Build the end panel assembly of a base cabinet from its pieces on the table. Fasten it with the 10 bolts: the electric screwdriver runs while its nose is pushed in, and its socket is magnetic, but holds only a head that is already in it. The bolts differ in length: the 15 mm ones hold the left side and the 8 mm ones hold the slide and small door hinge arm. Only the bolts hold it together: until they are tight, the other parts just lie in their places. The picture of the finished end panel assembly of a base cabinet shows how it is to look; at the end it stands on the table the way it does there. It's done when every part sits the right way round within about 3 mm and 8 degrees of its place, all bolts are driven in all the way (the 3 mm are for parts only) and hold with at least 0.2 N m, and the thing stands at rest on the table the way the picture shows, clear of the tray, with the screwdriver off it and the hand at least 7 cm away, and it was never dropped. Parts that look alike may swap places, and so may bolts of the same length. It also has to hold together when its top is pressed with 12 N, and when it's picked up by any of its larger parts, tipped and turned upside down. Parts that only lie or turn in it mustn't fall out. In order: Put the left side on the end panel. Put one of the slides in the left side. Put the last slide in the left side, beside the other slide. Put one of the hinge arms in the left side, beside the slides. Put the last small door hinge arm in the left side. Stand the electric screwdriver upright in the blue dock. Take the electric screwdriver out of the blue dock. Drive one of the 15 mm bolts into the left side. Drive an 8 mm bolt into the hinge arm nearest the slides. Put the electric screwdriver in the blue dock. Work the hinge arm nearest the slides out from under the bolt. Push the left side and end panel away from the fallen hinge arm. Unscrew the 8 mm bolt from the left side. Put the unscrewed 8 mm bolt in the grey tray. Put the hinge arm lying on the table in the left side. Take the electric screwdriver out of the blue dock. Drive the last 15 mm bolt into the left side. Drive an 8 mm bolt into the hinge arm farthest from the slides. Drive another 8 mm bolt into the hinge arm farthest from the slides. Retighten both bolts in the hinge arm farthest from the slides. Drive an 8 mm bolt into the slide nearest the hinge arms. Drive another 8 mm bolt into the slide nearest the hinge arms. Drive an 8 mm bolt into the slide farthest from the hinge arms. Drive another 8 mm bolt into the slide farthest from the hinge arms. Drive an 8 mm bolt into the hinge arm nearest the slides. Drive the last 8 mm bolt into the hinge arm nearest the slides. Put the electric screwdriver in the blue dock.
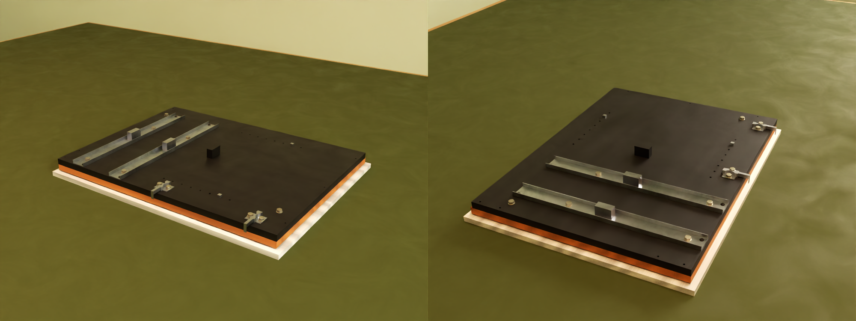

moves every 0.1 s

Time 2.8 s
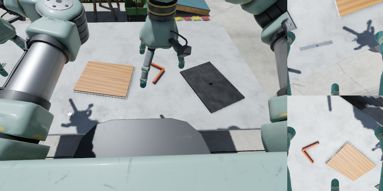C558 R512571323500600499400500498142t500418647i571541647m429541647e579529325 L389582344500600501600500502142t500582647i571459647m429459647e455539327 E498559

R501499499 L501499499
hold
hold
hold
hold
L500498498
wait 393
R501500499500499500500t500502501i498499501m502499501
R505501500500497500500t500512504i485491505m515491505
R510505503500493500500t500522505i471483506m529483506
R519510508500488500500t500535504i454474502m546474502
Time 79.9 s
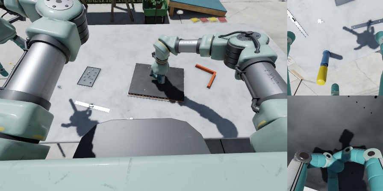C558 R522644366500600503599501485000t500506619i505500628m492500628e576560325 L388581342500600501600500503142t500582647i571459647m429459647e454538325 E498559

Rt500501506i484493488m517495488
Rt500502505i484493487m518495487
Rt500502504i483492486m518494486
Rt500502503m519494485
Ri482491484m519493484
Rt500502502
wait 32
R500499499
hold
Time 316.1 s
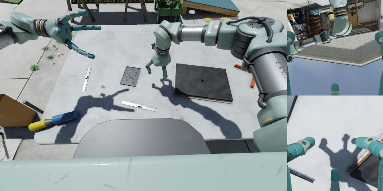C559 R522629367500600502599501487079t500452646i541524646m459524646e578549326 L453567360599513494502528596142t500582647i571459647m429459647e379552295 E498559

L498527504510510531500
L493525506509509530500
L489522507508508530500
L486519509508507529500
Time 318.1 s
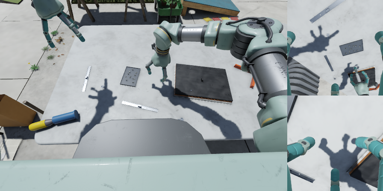C559 R521635367500600502599501486079t500452646i541524646m459524646e576555326 L419584376517598496500504600142t500582647i571459647m429459647e396529309 E498559

L485486504502499511500
L487487503502499510500
L489489502502498509500
L490490502502498508500e508498505
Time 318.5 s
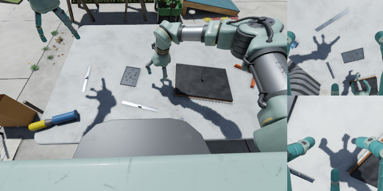C559 R522629367499600502599501487079t500452646i541524646m459524646e578549326 L415574377506600498498502600142t500582647i571459647m429459647e399520308 E498559

L492491501501499506500
L494493500501499504500
L496495499501500503500
L498496499
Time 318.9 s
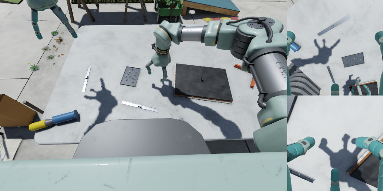C559 R521635367500600502599501486079t500452646i541524646m459524646e577555326 L412578379501600499497501600142t500582647i571459647m429459647e399525309 E498559

hold
L501498498500500501500
hold
hold
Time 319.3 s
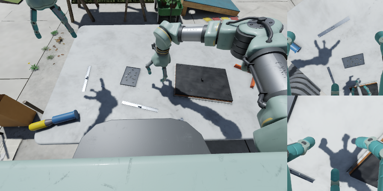C559 R521635367500600502599501486079t500452646i541524646m459524646e577555326 L411578379500600500498500600142t500582647i571459647m429459647e399524309 E498559

hold
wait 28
R502497498 L501500499t500495500i496503500m504503500
R505495496 L501504499
R511491492 L501512498t500488500i490506500m510506500
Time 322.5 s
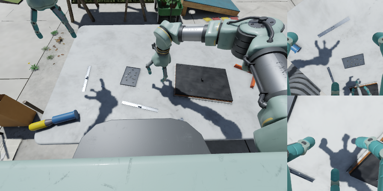C559 R522634367499600502599501486079t500452646i541524646m459524646e577554326 L411579379500600500498500600138t500577647i567462647m433462647e399524309 E498559

R519486487 L501522498t500494502i495502502m505502502
R528479480 L501534498t500487503i482510504m518510504
R535473474 L502546499t500474502i464520501m536520501
R542468470499500500500 L502556498t500472501i463522499m537522499
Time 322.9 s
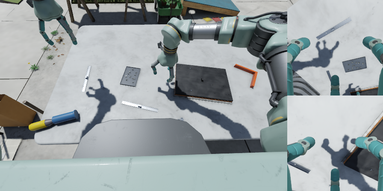C559 R530629361499600502599501486079t500452646i541524646m459524646e585550323 L411589379500600499498501600086t500556650i542476650m458476650e397529310 E498559

R546466468 L502561498t500467496i458524489m542524489
R547464467 L501564497t500472491i472516486m528516486
R547462466 L501565498t500473488i476514483m524514483
R547461465 L500566498t500516499i522488499m478488499
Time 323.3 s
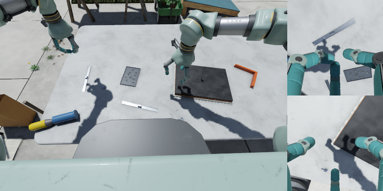C559 R543618352499600502599501486079t500452646i541524646m459524646e601543316 L411609379500600499498501600008t500521640i507496635m493496635e395540310 E498559

R548461465 L500566498t500519504i529483509m471483509
R549462465 L501563497t500525506i533481511m467481511
R549463466498500499500 L501560497
R549463466 L501553497
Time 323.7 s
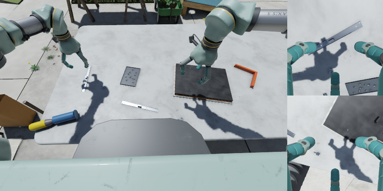C559 R558607342500600501599501486079t500452646i541524646m459524646e615536304 L411628379500600499497501600077t500547647i540477646m460477646e396552312 E498559

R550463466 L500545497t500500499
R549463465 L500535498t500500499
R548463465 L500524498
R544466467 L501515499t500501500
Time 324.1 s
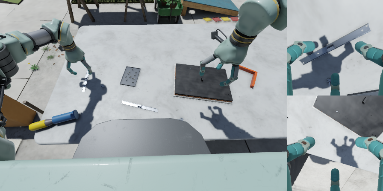C559 R573596332500600500599500486079t500452646i541524646m459524646e627532289 L411639379500600499497501600079t500547646i541476647m459476647e397560312 E498559

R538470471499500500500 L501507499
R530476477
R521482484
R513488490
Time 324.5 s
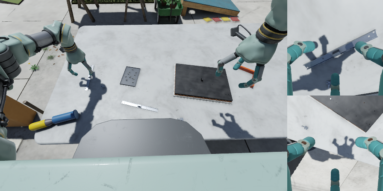C559 R582589325499600500599501486079t500452646i541524646m459524646e634531278 L411641379500600500497500600079t500548646i541476647m459476647e398561313 E498559

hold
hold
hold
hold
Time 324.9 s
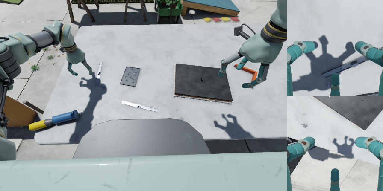C559 R583588324500600499599500486079t500452646i541524646m459524646e635531276 L411641379500600500497500600079t500548646i541476647m459476647e398561313 E498559

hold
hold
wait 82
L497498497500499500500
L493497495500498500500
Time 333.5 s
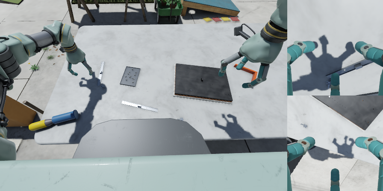C559 R583588324500600499599500486079t500452646i541524646m459524646e635531276 L411641379500600500497500600079t500548646i541476647m459476647e398561313 E498559

L485495490500496500500
L477494486500494500500
L465491479500491500500
L456489475500489500500
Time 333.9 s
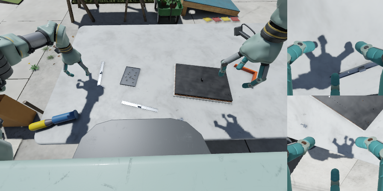C559 R583588324500600499599500486079t500452646i541524646m459524646e635531276 L406640376499600500492500600079t500548646i541476647m458476647e393560309 E498559

L446486469500487500500
L441484466500485500500
L437483463500484500500
L436483462500484500500
